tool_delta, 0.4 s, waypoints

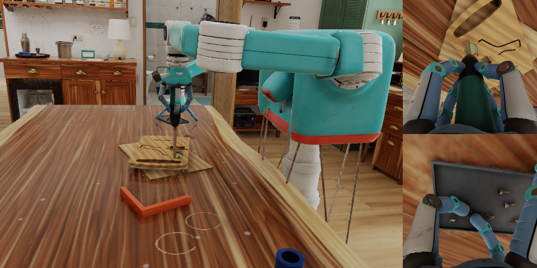R -95 401 1462, 0 100 0, -3 0 100, 7, tips 0 -10 111, 96 0 109, 0 10 111, -92 0 112. L -66 217 924, -1 100 5, -98 0 -19, 21, tips 0 17 122, 17 0 122, 0 -17 122, -18 0 122. Base. Camera 1166, 1 30 95, 100 -5 0

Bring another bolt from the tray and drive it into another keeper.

R500502505500500500502t500500501i499500501m500501501r496500497 L500500499500500500485t502477485i464496472m508537470r536497468 B500500500
